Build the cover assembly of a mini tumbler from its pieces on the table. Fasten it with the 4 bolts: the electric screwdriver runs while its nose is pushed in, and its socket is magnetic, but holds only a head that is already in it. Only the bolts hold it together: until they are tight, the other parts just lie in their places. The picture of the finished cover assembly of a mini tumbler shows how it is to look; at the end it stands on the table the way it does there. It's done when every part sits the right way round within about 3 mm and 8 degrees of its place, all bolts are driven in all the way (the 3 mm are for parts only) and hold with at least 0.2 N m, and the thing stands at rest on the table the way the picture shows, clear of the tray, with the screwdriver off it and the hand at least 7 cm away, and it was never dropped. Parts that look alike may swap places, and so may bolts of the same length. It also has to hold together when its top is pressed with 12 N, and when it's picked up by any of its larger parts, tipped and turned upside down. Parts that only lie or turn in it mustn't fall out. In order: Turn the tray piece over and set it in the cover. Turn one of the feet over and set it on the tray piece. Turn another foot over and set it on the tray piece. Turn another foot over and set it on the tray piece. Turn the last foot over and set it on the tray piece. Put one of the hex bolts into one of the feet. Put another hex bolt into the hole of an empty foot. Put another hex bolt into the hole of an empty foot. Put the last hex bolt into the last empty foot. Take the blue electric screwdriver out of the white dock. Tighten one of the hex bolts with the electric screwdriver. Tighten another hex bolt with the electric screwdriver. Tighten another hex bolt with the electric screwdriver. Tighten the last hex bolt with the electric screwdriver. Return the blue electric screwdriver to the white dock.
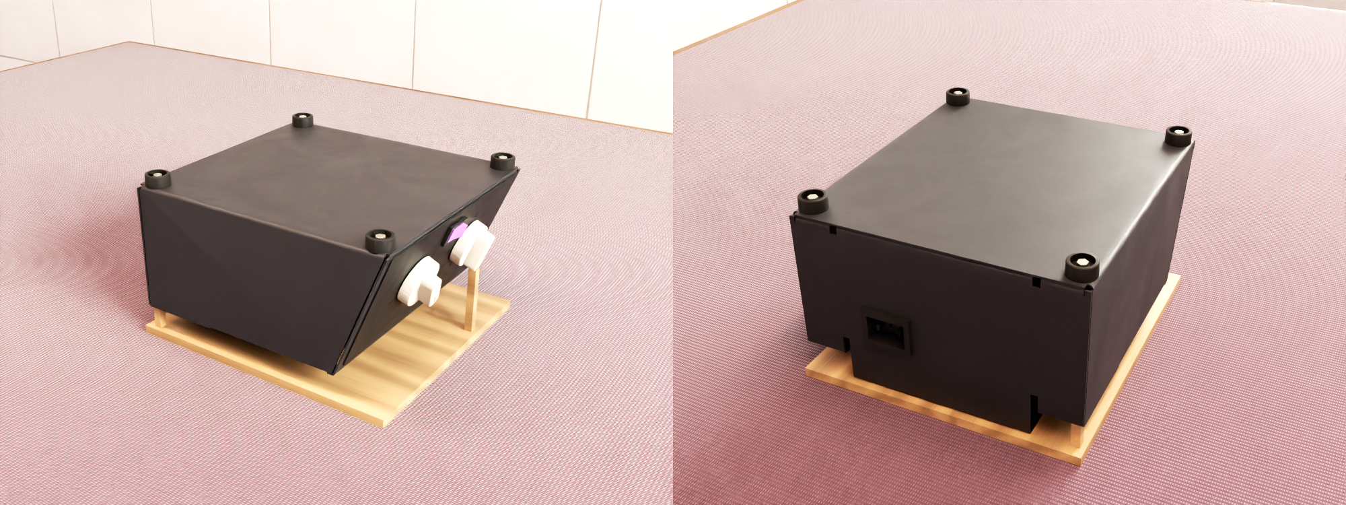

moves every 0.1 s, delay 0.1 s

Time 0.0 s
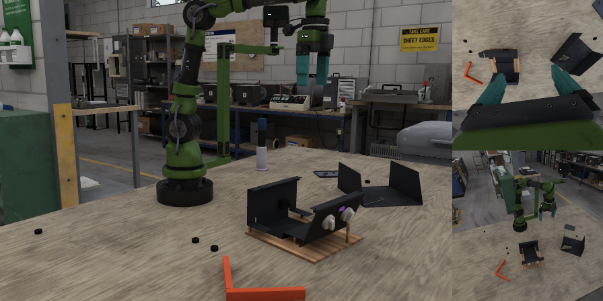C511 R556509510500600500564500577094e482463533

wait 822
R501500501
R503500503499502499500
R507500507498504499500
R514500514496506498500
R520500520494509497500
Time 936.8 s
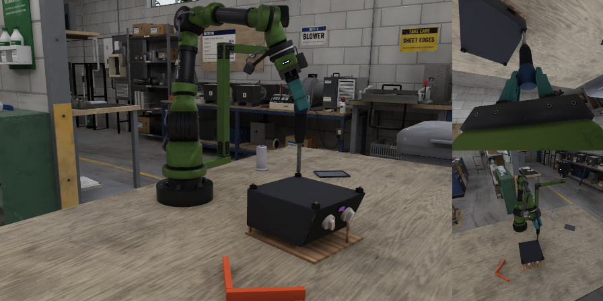C511 R548522494540591496512500599034e474464555

hold
hold
hold
hold
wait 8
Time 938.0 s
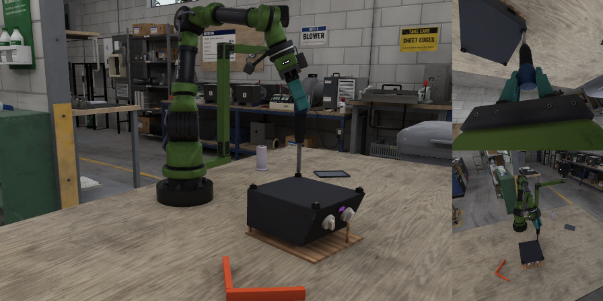C511 R548522494540591496512500599034e474464555

hold
hold
hold
hold
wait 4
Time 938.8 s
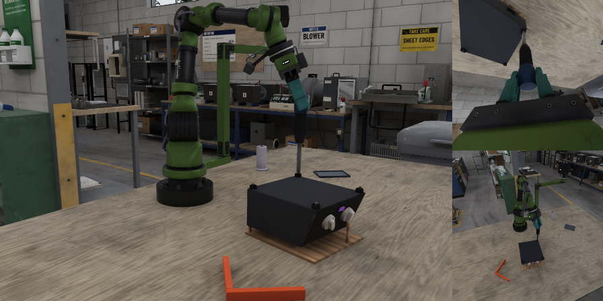C511 R548522494540591496512500599034e474464555

hold
hold
hold
hold
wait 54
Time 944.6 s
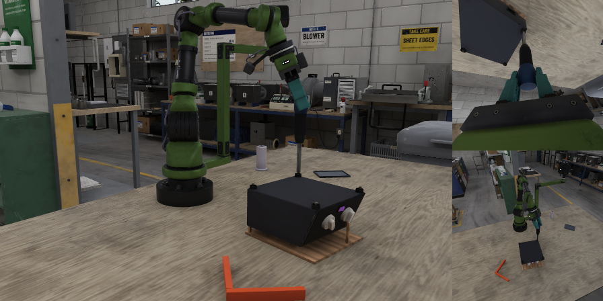C511 R548522494540591496512500599034e474464555

hold
hold
hold
hold
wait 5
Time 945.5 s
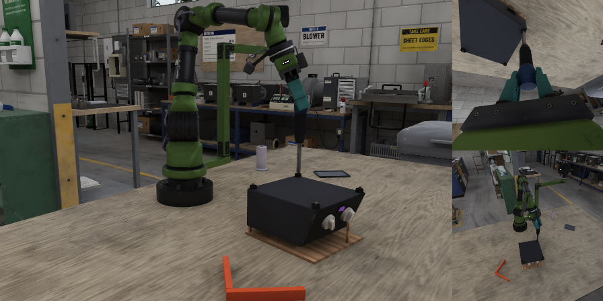C511 R548522494540591496512500599034e474464555

hold
hold
hold
hold
hold
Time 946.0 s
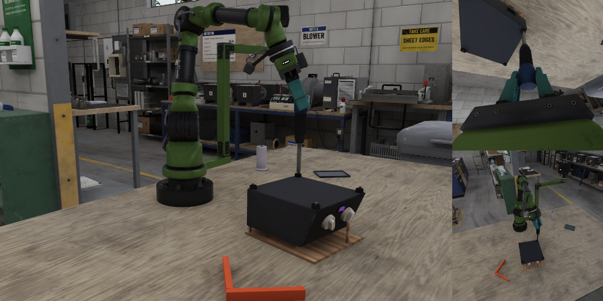C511 R548522494540591496512500599034e474464555

hold
hold
hold
hold
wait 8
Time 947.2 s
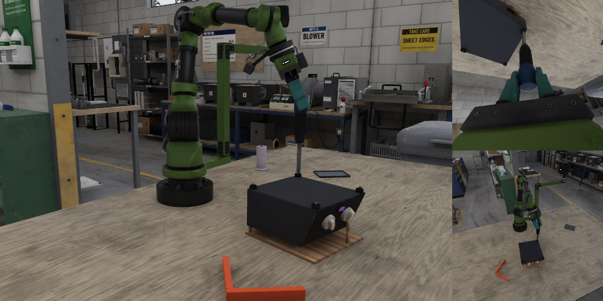C511 R548522494540591496512500599034e474464555

hold
hold
hold
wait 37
R499500501
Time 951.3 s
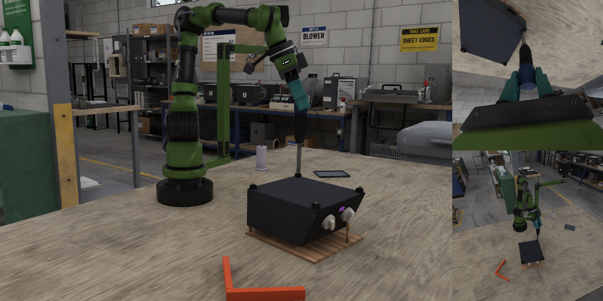C511 R548522494540591496512500599034e474464555

R498500501499500499500
hold
hold
hold
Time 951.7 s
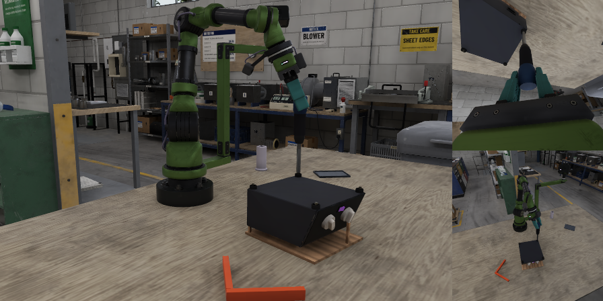C511 R547522494541591495512500599034e474464557

R500499500
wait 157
R500501500
R500503500
R500504500
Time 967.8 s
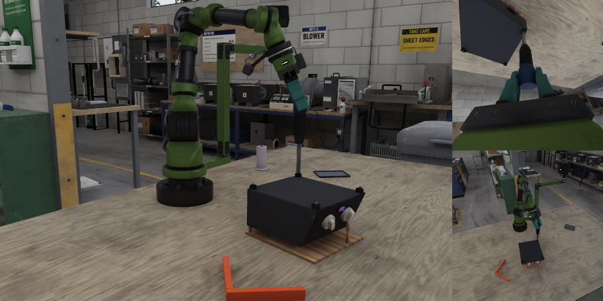C511 R547522494541591495512500599034e474464557

R500505500
hold
hold
hold
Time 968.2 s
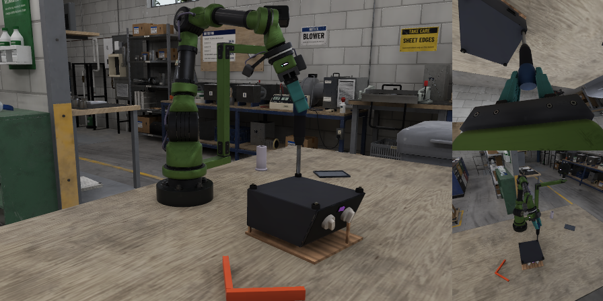C511 R547523494541591495512500599034e474464557

hold
hold
hold
R500503500
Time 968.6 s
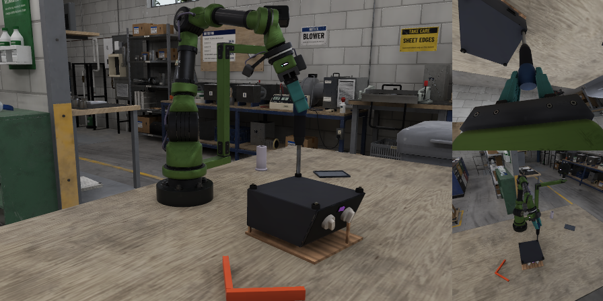C511 R547523494541591495512500599034e474464557

R500504500
hold
hold
hold
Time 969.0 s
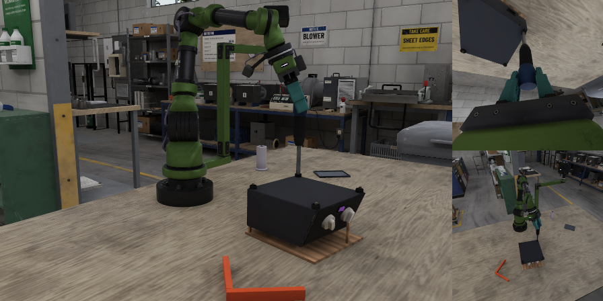C511 R547523494541591495512500599034e474464556

hold
hold
hold
R500503500
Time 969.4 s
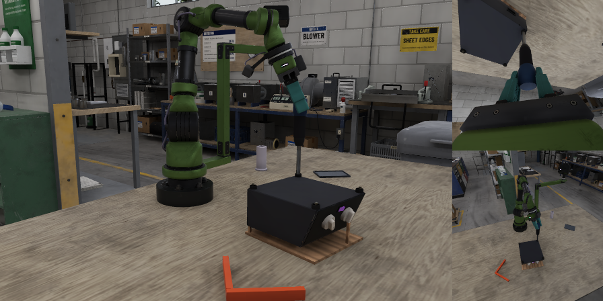C511 R547523494541591495512500599034e474464556

hold
R500504500
hold
hold
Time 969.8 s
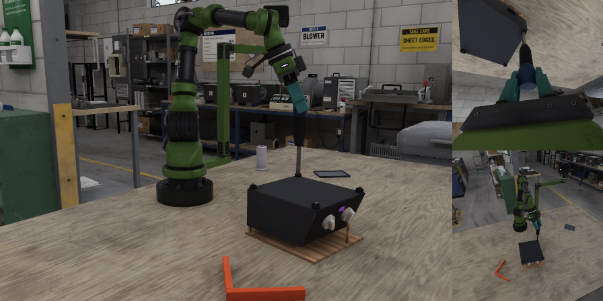C511 R547524494541591495512500599034e474464556

hold
hold
hold
hold
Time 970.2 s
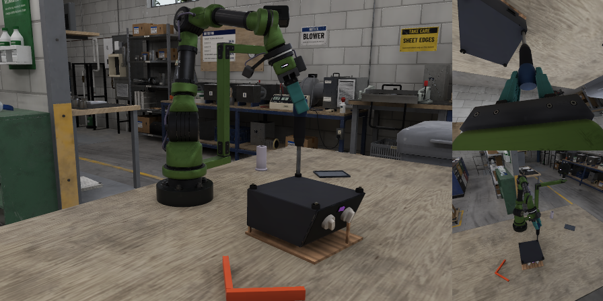C511 R547524494541591495512500599034e474464556

R500503500
hold
hold
R500503500
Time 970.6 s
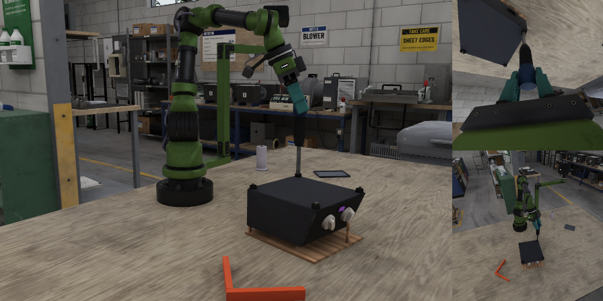C511 R547524494541591495512500599034e474464556

hold
R500504500
hold
hold
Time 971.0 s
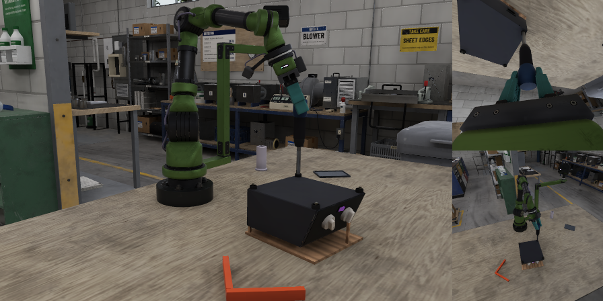C511 R547524494541591495512500599034e474464556

hold
hold
hold
hold
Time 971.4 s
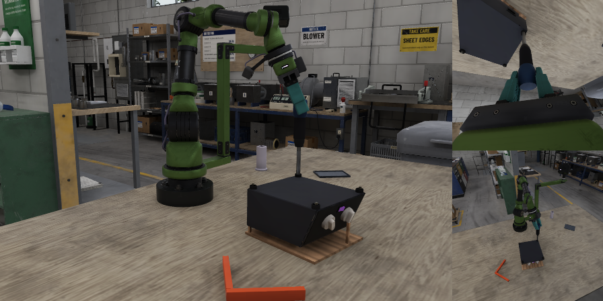C511 R547524494541591495511500599034e474464556

R500503500
hold
hold
hold
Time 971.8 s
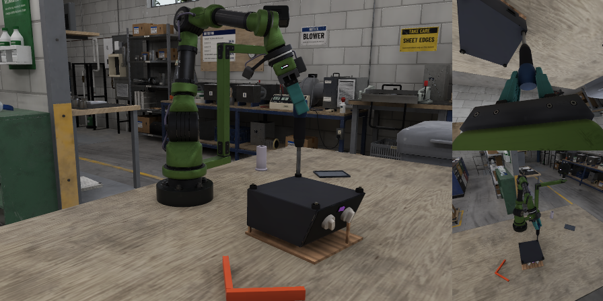C511 R547524494541591495512500599034e474464556

hold
hold
hold
Re463493461
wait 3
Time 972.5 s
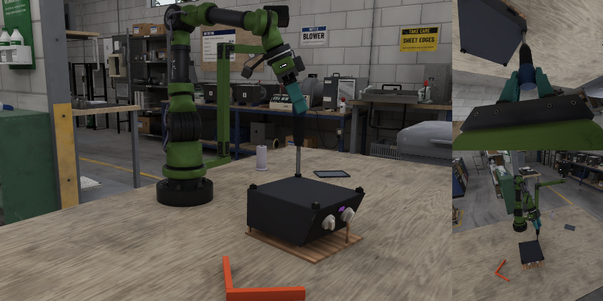C511 R547524495542591494512501599034e467463552

hold
hold
hold
hold
